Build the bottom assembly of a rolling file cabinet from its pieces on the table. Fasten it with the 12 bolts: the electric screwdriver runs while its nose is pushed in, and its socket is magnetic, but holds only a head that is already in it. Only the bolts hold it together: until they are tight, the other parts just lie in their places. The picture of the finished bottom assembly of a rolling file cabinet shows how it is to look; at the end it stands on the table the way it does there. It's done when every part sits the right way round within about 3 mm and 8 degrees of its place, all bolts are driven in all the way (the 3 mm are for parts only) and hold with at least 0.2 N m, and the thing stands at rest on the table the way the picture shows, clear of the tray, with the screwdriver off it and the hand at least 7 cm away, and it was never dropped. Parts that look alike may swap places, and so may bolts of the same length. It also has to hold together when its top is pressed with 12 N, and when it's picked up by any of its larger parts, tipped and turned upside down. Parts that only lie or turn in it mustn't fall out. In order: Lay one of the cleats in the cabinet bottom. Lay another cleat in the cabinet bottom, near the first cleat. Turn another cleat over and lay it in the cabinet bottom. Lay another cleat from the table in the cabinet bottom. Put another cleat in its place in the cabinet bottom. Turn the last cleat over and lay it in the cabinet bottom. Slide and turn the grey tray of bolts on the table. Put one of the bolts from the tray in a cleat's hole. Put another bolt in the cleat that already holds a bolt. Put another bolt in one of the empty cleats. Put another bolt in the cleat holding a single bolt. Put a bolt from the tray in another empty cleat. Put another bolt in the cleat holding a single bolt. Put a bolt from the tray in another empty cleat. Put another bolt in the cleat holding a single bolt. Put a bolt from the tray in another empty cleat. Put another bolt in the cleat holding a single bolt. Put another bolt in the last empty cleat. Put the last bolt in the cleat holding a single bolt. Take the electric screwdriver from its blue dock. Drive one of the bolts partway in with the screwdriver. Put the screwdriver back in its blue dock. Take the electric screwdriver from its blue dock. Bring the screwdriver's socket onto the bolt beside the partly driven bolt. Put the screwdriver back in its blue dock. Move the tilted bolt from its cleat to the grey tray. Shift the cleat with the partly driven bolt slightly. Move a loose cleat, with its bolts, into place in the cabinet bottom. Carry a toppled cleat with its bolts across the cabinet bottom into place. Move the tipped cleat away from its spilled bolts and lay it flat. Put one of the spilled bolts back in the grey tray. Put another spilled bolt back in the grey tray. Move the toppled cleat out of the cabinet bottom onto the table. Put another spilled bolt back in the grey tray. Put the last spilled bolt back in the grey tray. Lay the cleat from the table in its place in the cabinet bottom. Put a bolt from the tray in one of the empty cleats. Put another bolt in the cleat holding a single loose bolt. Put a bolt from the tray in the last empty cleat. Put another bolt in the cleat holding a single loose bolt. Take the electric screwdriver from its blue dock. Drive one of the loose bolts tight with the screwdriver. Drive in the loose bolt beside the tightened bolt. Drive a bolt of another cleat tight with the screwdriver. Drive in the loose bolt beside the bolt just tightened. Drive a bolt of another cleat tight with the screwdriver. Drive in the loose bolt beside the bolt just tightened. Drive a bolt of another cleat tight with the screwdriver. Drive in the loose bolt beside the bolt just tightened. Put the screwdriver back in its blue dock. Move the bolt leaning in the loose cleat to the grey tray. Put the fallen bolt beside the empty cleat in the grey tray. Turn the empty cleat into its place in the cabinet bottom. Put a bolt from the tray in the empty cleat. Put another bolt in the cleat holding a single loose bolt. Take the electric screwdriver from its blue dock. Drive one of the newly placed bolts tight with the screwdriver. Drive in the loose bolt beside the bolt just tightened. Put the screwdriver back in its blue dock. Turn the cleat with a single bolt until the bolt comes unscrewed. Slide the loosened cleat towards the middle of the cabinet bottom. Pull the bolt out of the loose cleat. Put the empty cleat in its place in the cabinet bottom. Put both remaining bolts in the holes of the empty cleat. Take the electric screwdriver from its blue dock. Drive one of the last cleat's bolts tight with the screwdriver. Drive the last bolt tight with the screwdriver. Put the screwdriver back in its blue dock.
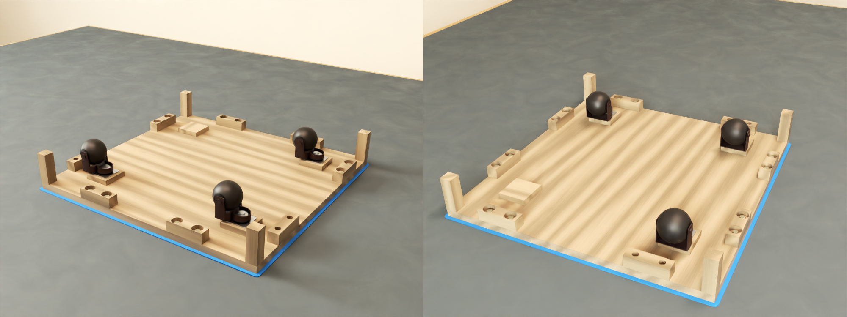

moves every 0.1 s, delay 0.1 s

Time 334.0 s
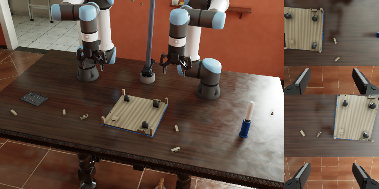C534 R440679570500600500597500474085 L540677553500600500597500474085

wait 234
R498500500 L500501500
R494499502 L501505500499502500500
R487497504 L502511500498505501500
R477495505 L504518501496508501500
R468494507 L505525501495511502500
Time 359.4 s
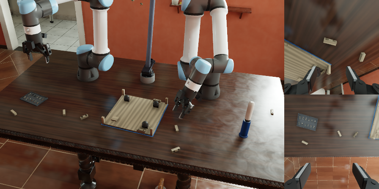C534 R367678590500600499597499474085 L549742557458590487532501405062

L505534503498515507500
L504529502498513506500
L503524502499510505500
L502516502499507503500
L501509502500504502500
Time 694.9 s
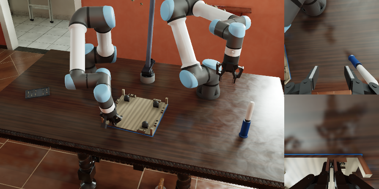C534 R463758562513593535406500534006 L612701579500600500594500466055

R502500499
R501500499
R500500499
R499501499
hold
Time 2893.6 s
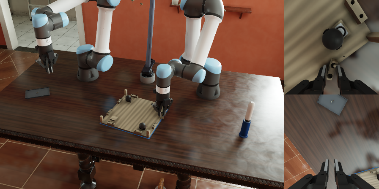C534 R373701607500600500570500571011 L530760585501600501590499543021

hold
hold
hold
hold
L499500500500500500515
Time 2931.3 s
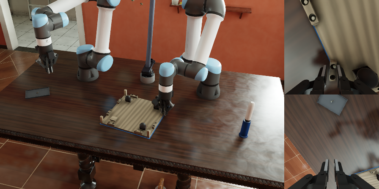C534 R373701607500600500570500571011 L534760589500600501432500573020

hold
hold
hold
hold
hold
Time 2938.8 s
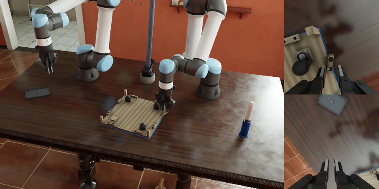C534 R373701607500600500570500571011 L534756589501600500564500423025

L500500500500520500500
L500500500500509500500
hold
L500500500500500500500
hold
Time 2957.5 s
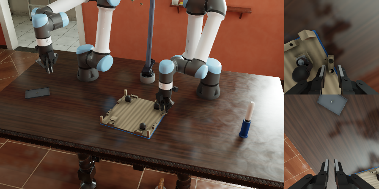C534 R373701607500600500570500571011 L533757590501600500569499427026

L500507500500496500500
L500507500
hold
L500502500
hold
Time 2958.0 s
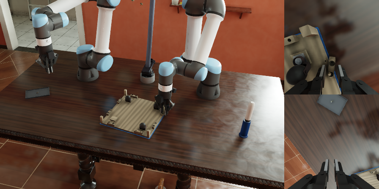C534 R373701607500600500570500571011 L533760589501600500573499432026

hold
L500501501500500500500
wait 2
L500501500500500500495
L500501500500497500500
L501501501499493499500
L500500501499491499500
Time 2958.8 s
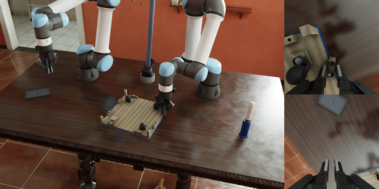C534 R373701607500600500570500571011 L533761590500600500575500434020

L500500500500490500500
L500500499500489500500
L500500499500490500500
L500500500500489500500
L500500501500487500500
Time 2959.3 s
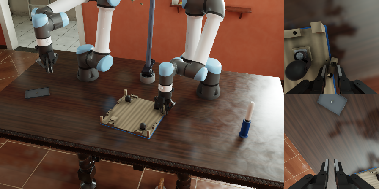C534 R373701607500600500570500571011 L533761590501600500586499450021

L500500501500486500500
L499500501500487500500
L499500502500488500500
L499500502500487500500
L499500502501487501500
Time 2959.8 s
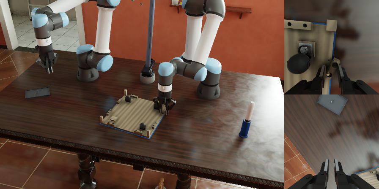C534 R373701607500600500570500571011 L533761590501600500596499471026

L499500502501487501500
L499500503500487500490
L499499502500486500500
L499499502500485500500
L499499501500485500500
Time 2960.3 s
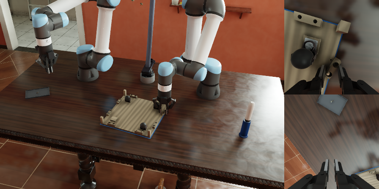C534 R373701607500600500570500571011 L533761591501600500600499490028

L499499501500485500500
L499499500500485501500
L499499500500485501500
L499499500500484501500
L499499500499484501500
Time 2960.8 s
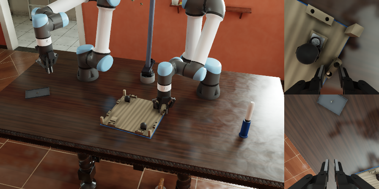C534 R373701607500600500570500571011 L532761591501600500599499511031

L498499502500485500500
L498500503501486500500
L498500502501486501500
L498500502500486501500
L497499502500487501500
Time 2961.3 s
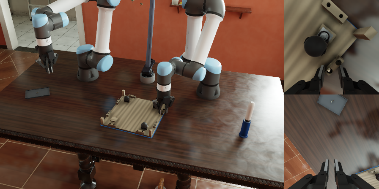C534 R373701607500600500570500571011 L532761591502600500594498535030

L497499502501487501500
L496500503501487502490
L496500503500487502500
L495500503501487502500
L495499503501487501500
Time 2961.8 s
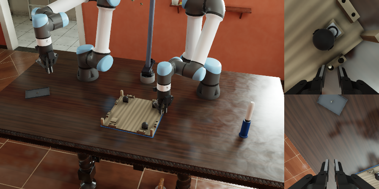C534 R373701607500600500570500571011 L532761591502600499584499554026

L494499502500487502492
L494499502500487502500
L494499502501487502500
L493499502501487502500
L493499501500487502500
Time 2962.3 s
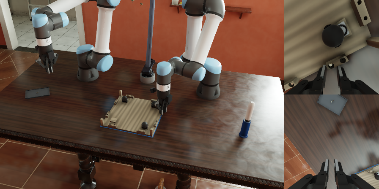C534 R373701607500600500570500571011 L532761592503600500570498572022

L492499501500488502500
L492500500500488503500
L492500500500488503500
L500500500500501500503
hold
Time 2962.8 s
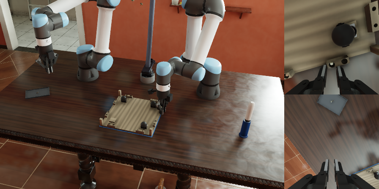C534 R373701607500600500570500571011 L532761592503600500554498584021

L500500500500502500497
hold
L500500500
hold
hold
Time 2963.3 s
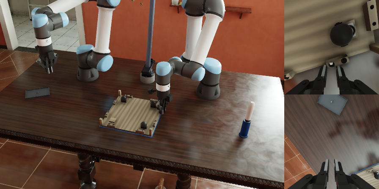C534 R373701607500600500570500571011 L532761592503600500559498581020

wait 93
L501500500
L502500500500500500487
L503500500
L504500501500498500500
L507501507501494500500
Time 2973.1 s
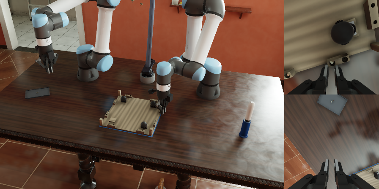C534 R373701607500600500570500571011 L532760591503600500558499581007

L506501509501490500500
L504500508500487501500
L503500509500485501500
L503500510500485501500
L504500509500485501500
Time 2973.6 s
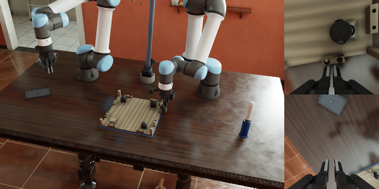C534 R373701607500600500570500571011 L535761596501600500539499592005

L503499508500487501500
L502499507500490500500
L500500505500493500500
L499500503
hold
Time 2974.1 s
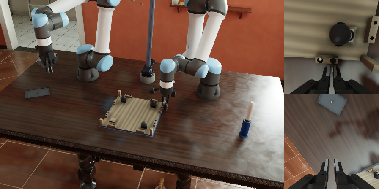C534 R373701607500600500570500571011 L536761599500600500520500598005

L499499500
hold
hold
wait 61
L499500500
L498500500
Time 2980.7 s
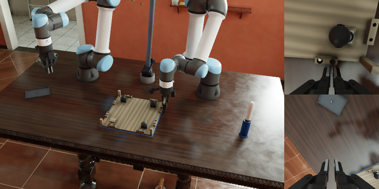C534 R373701607500600500570500571011 L535760600500600500520500598005

L498500501
hold
L499500500
hold
hold
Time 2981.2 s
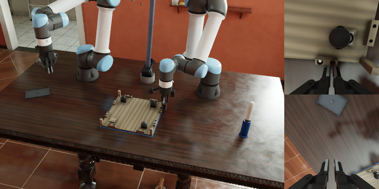C534 R373701607500600500570500571011 L535760600500600500521500598005

hold
hold
hold
hold
hold
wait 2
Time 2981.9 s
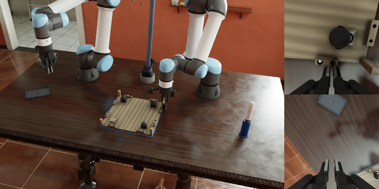C534 R373701607500600500570500571011 L535760600501600500521500598005

hold
hold
hold
hold
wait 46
L499500500
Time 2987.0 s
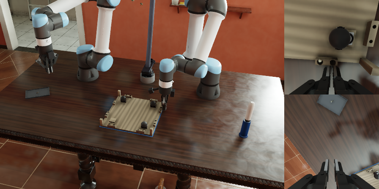C534 R373701607500600500570500571011 L535760600500600500520500598005

hold
hold
hold
hold
hold
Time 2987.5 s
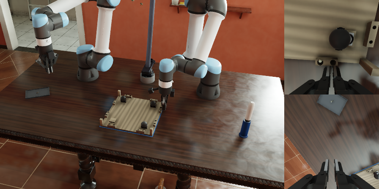C534 R373701607500600500570500571011 L534760600500600500520500598004

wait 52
L499500501
hold
L499500500
hold
hold
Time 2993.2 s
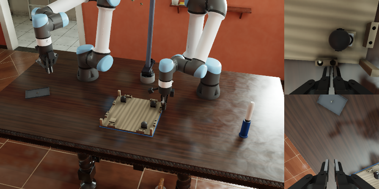C534 R373701607500600500570500571011 L534760600500600500521500598005

hold
hold
hold
hold
hold
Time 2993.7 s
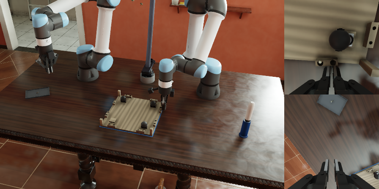C534 R373701607500600500570500571011 L534760600500600500520500598005

hold
hold
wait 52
L501499500
L502496500
L502493500500500500521
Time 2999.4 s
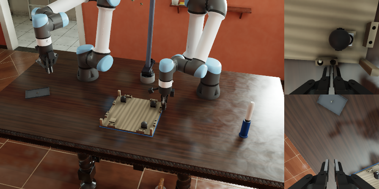C534 R373701607500600500570500571011 L534760600500600500520500598005

L500491500500502500500
L499490499500505500500
L498492499500510500500
L498496499500514500500
L498499500500517500500
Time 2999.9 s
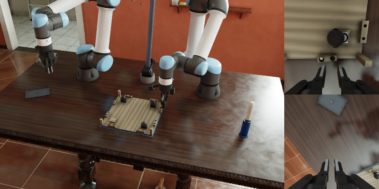C534 R373701607500600500570500571011 L534756599500600500531500595025

L498500499500519500500
L498500499500519500500
L498500499500518500500
L497500499500518500500
L497501499500519500500
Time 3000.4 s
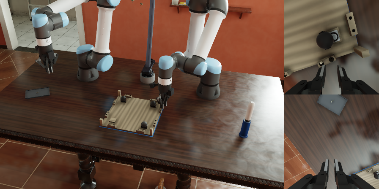C534 R373701607500600500570500571011 L533756599500600500561500579025

L498501500500519500500
L498500500500518500500
L498499499500518500500
L498500499500519500500
L497500499500519500500
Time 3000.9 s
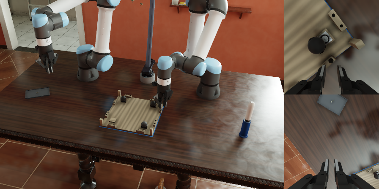C534 R373701607500600500570500571011 L532756599500600500587500549025

L497500499500518500500
L497500499500518500500
L498500499500519500500
L498500499500519500500
L497500500500518500500
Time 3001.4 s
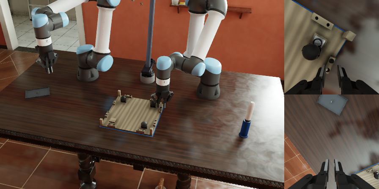C534 R373701607500600500570500571011 L530756598500600501599500516025

L497501500500518500500
L498500499500517500500
L499500499500514500500
L499500499500510500500
hold
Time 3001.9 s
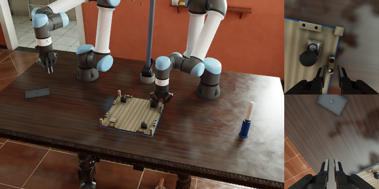C534 R373701607500600500570500571011 L529756598501600501599500488025

hold
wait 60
L500500500500501500500
L500500500500507500500
L500500500500516500500
L500500500500527500500
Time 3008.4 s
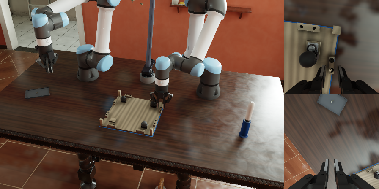C534 R373701607500600500570500571011 L529756598501600501598500480025

L500500500500536500500
L500499500500540500500
L500499500500541500500
L499500500500541500500
L499500500500540500500
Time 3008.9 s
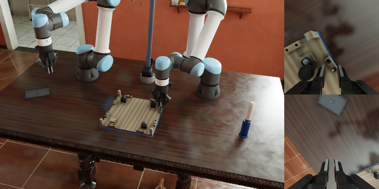C534 R373701607500600500570500571011 L529756598501600501568500427025

L500500499500541500500
L501500499500541500500
L500500500500541500500
L500500500500540500500
L500500500500541500500
